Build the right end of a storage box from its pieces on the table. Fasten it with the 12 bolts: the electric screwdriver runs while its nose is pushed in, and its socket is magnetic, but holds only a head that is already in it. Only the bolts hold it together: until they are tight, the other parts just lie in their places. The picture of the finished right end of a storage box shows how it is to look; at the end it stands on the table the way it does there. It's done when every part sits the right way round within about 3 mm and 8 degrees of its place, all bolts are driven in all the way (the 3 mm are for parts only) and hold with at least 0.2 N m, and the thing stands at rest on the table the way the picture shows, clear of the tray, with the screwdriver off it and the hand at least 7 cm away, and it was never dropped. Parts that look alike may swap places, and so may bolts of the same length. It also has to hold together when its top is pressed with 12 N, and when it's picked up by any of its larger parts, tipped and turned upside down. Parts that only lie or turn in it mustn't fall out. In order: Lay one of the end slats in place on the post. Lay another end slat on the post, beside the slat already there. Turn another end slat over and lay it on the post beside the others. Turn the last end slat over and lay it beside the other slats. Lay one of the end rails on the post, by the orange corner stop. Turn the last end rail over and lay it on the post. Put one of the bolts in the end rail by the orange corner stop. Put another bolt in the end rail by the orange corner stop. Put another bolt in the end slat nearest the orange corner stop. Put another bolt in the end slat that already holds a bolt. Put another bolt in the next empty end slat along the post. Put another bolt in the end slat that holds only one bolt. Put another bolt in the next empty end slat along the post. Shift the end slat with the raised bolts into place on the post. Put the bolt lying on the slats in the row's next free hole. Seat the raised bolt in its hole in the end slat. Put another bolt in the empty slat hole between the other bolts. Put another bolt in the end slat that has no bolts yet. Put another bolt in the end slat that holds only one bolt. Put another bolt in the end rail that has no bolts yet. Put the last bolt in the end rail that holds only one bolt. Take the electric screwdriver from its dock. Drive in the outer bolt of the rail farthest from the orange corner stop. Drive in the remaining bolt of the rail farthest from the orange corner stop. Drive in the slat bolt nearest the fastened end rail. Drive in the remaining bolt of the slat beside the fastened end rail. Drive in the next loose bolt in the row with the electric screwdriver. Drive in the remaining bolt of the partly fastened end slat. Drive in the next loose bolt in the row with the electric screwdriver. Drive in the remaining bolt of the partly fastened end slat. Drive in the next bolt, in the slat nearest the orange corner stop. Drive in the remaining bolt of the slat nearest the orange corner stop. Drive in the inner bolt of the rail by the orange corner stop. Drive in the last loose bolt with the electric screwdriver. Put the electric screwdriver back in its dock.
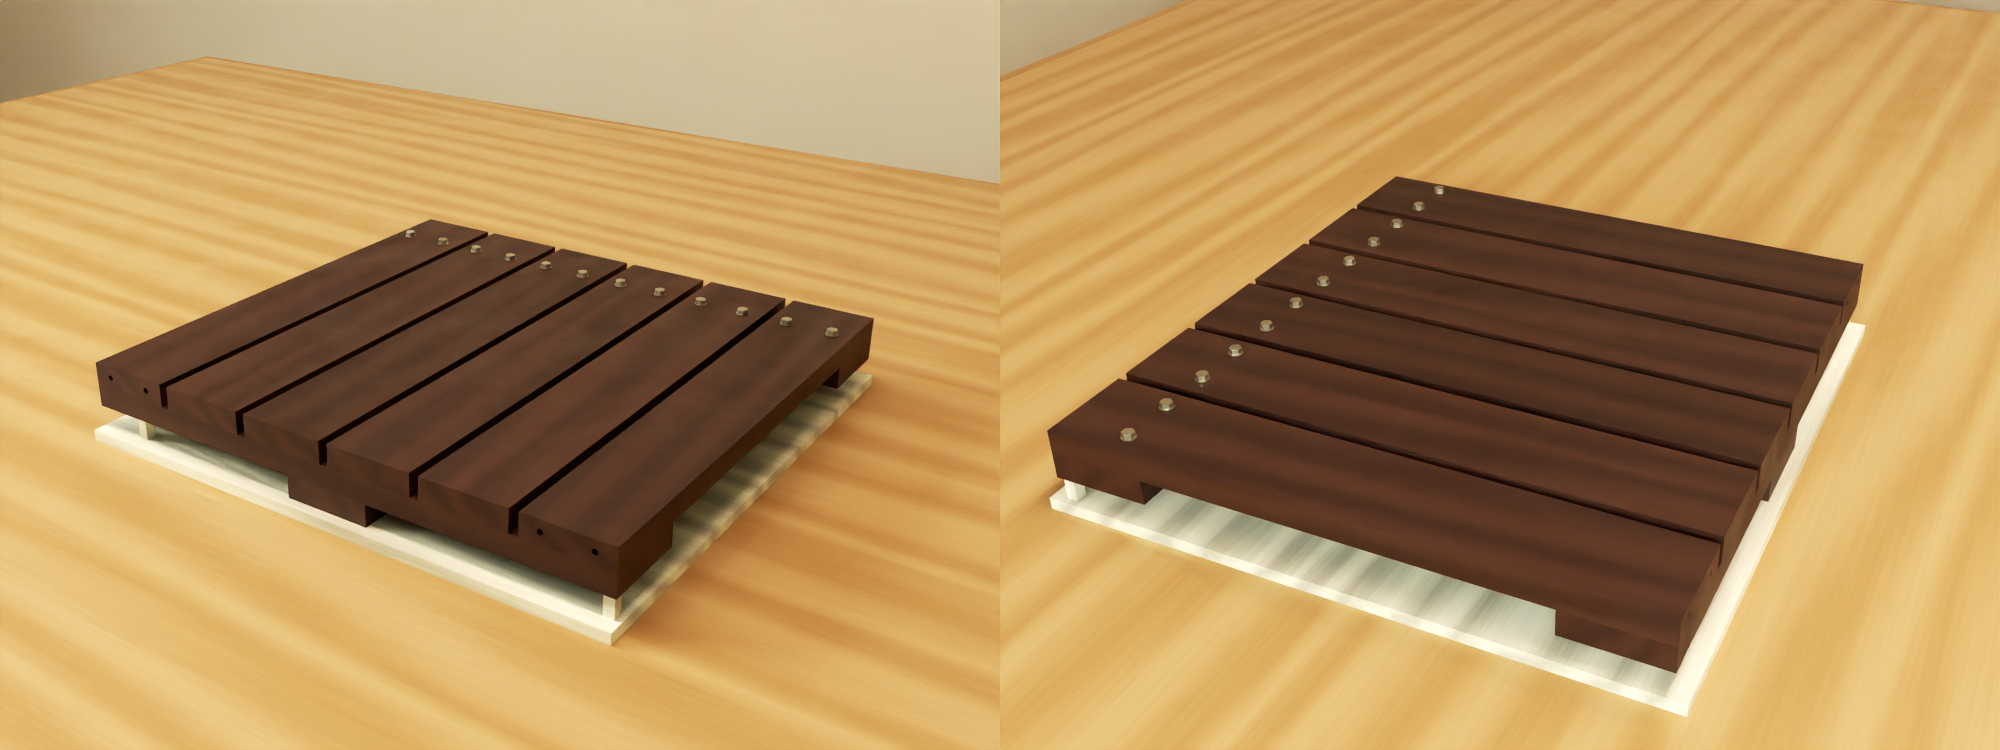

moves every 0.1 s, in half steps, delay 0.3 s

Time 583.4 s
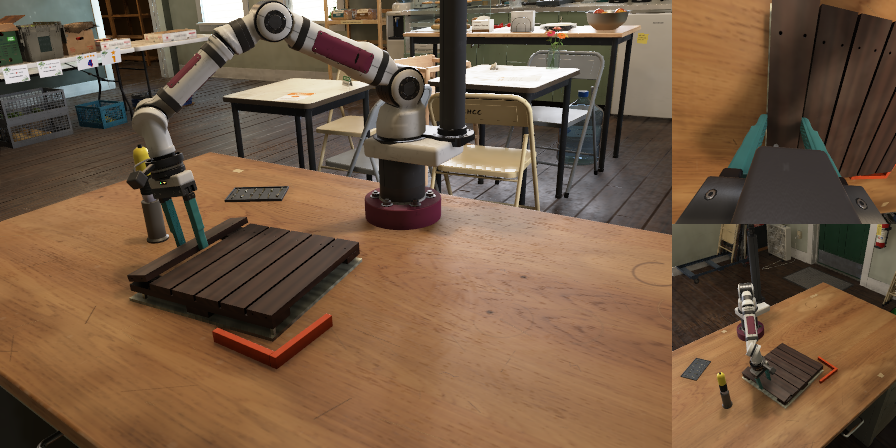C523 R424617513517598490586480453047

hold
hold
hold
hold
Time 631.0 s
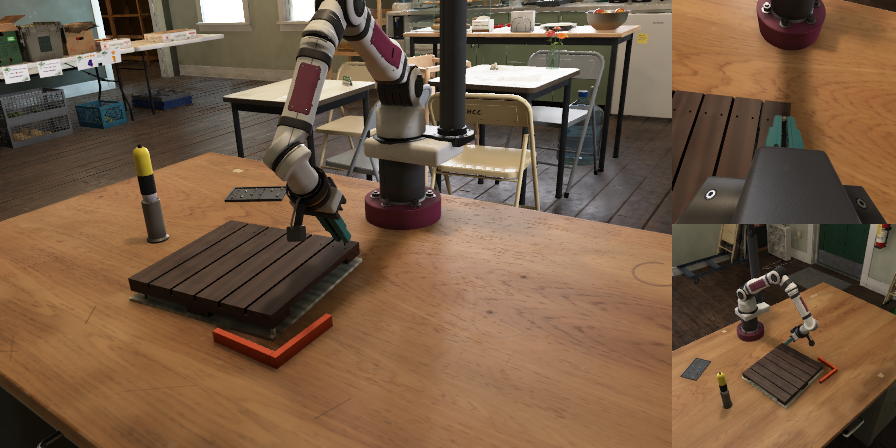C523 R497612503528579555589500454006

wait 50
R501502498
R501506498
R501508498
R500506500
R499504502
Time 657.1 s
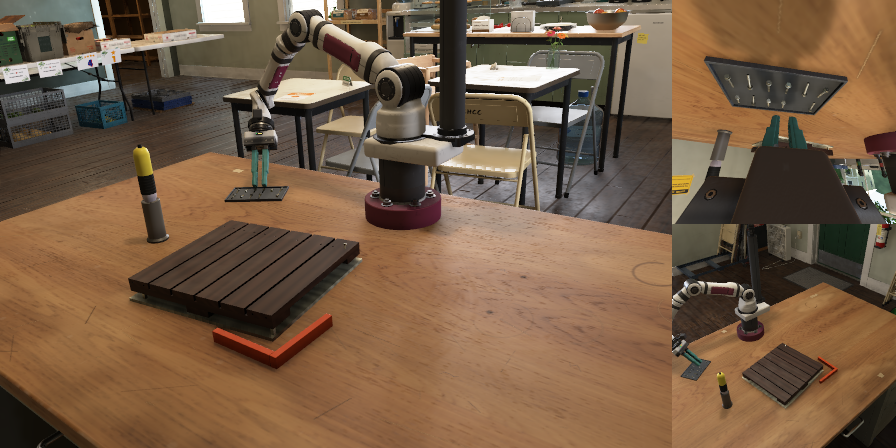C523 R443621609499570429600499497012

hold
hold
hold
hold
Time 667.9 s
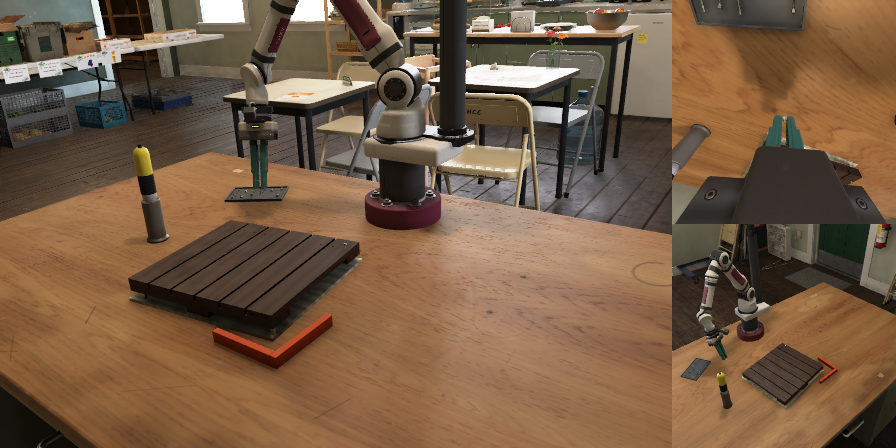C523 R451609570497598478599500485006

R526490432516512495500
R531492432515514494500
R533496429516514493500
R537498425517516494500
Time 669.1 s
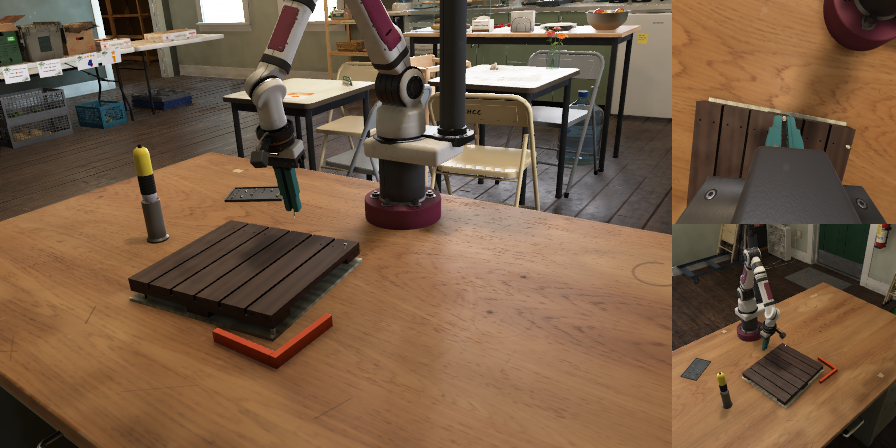C523 R476606523511595529591502459006

R554516436532506484500
R541522454525506489500
R522528478514504492500
R508526493
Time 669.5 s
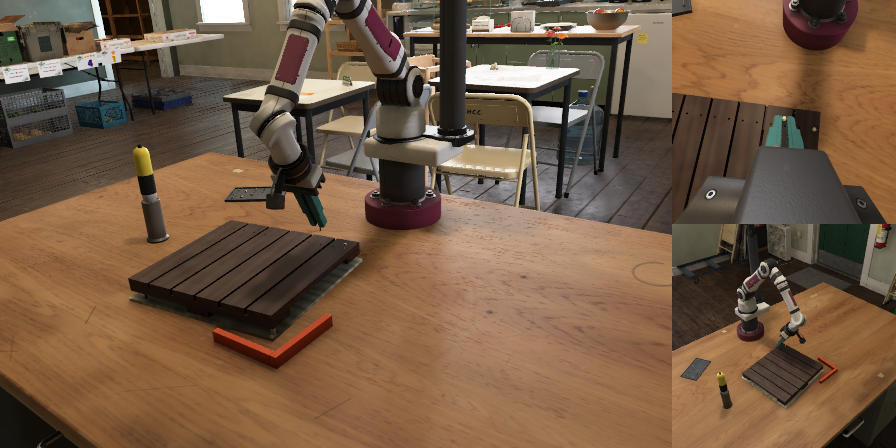C523 R489608508522583551590503456006

hold
R500504500
hold
hold
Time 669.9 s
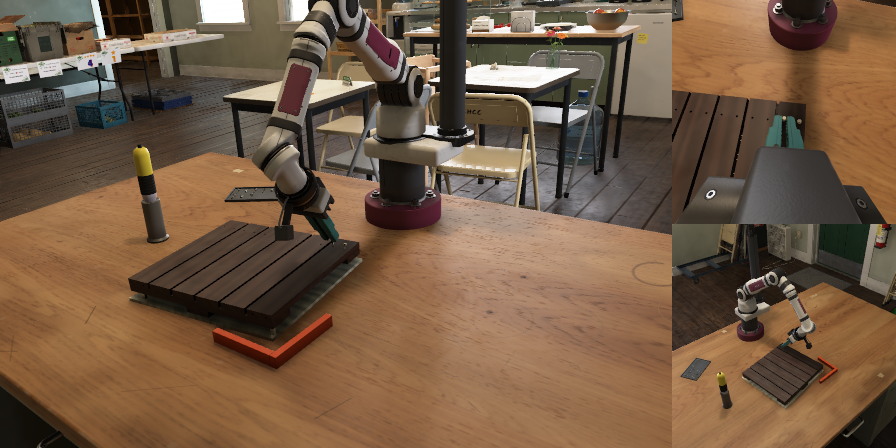C523 R492612506526579556589503454006

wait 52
R499502502
R499504502
hold
R502504501
R501504503
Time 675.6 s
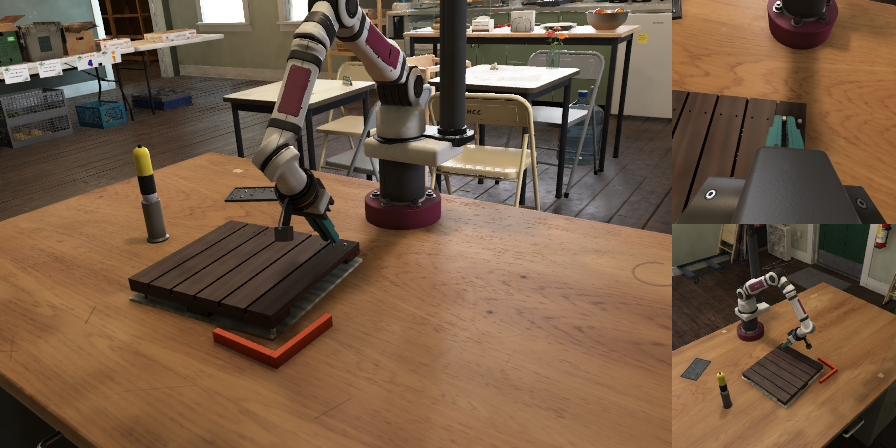C523 R491613506526579556589503454006

R498502503
R500502504
R503502504
R504502500
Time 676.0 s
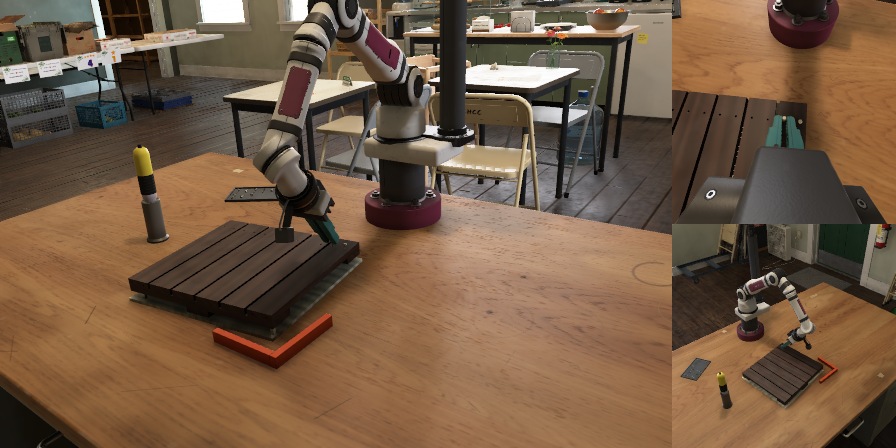C523 R491613506526579556589503454006

hold
R500502500
hold
R499502502
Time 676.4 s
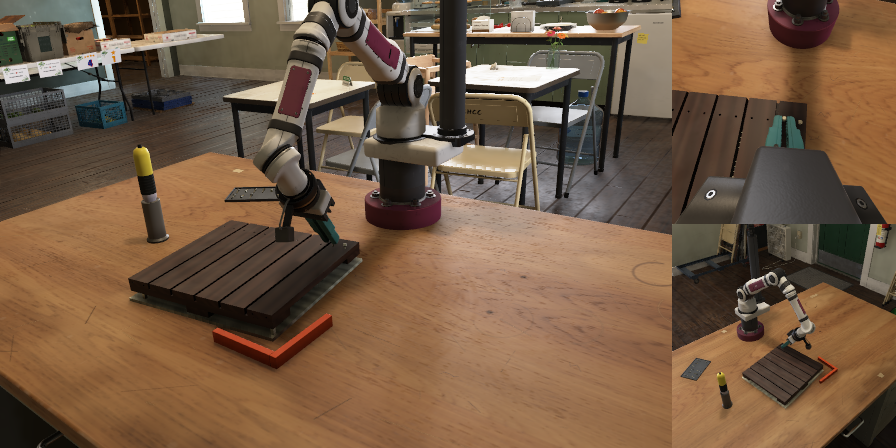C523 R492613506526579556589503454006

R501502503
hold
hold
hold
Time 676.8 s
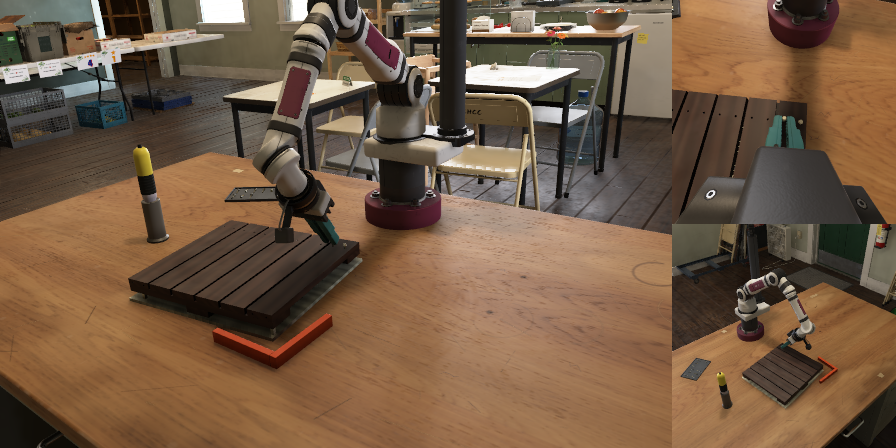C523 R491613506526579555589502454006

hold
hold
hold
R501502503
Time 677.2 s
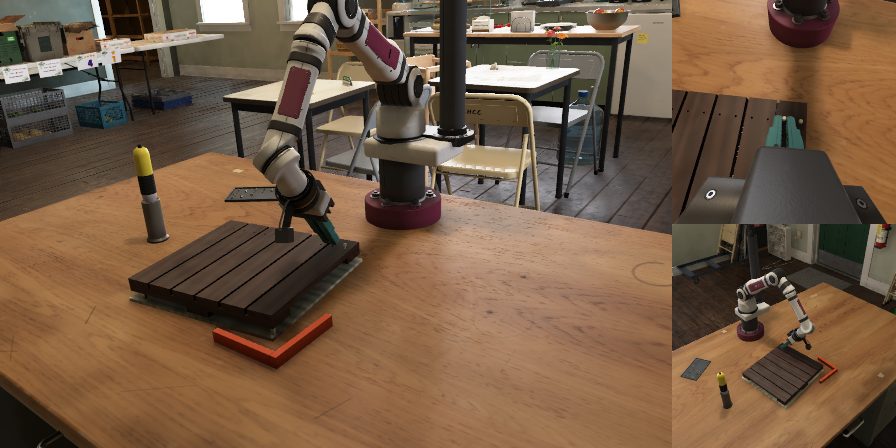C523 R491614506526579555589503454006

R502504501
R502506501502500501515
R502504501502500501506
hold
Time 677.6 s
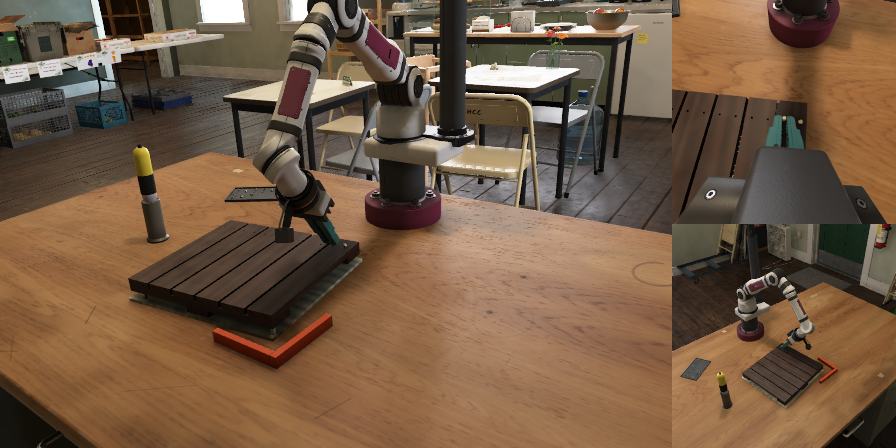C523 R491614506526579555589503454006

hold
hold
hold
hold
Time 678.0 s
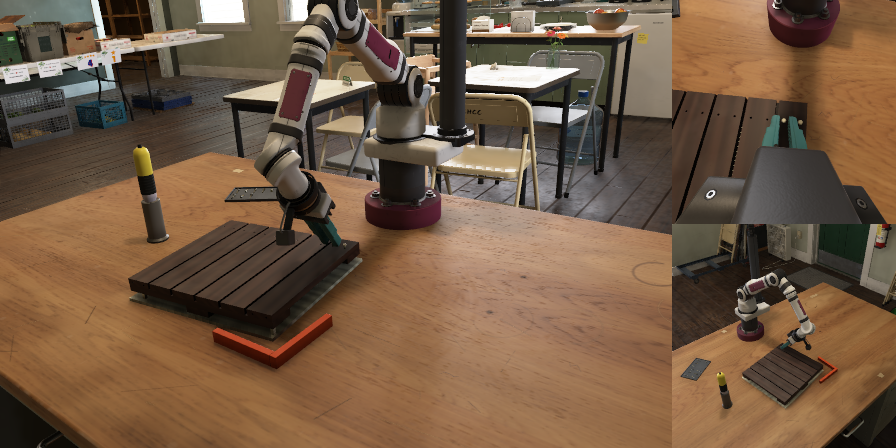C523 R492614506526579556589503454012

hold
hold
hold
hold
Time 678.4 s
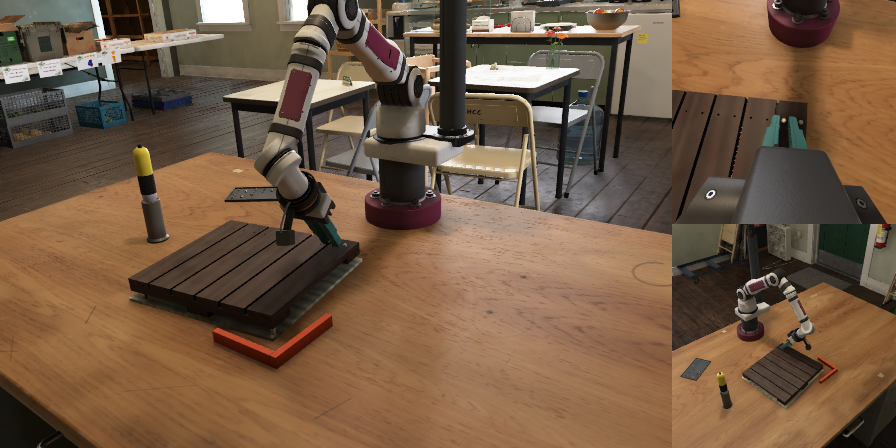C523 R492614506526579556589503454012

hold
hold
hold
hold
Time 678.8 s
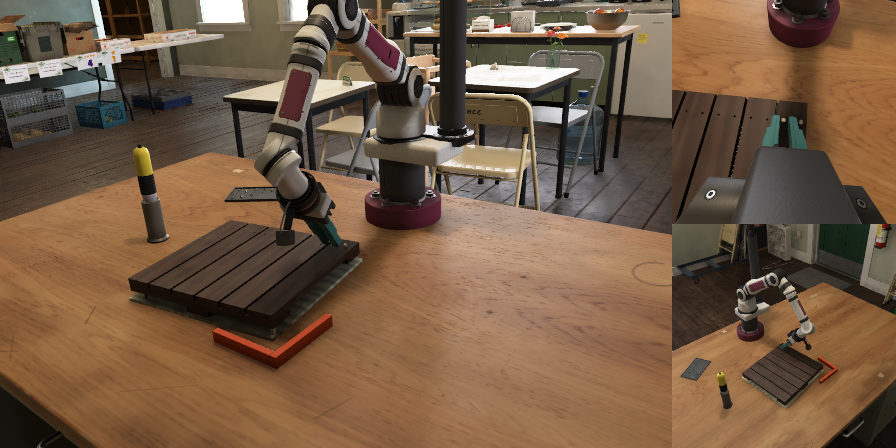C523 R492614506526579556589503454012

hold
hold
hold
hold
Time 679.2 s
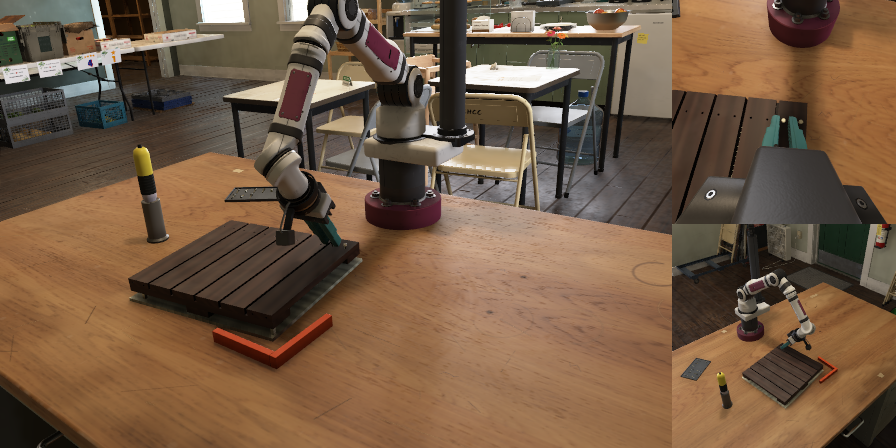C523 R492614506526579556589503454012

hold
hold
hold
hold
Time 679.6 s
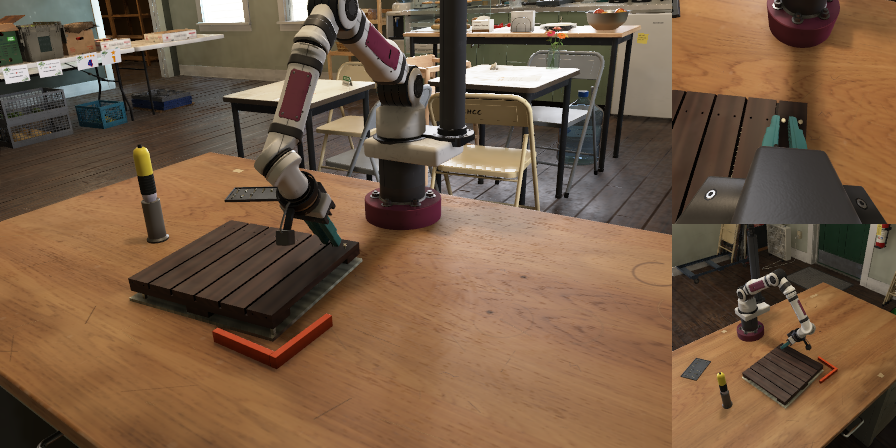C523 R492614506526579556589503454012

hold
hold
hold
hold
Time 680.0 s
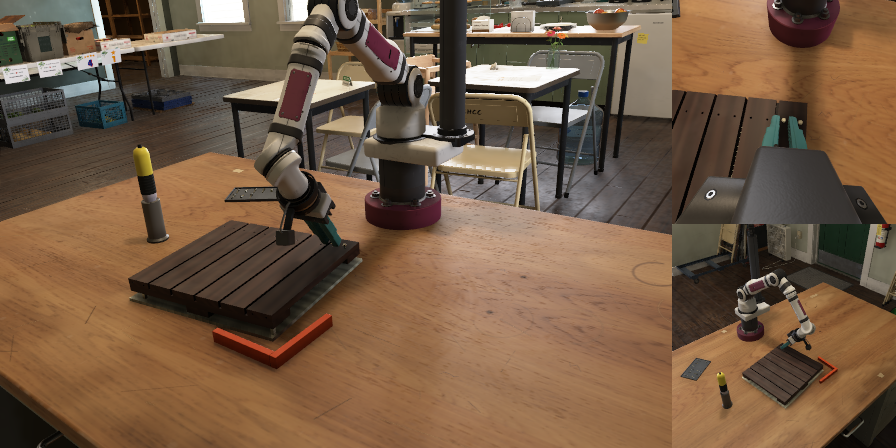C523 R492614506526579556589503454012

hold
hold
hold
hold
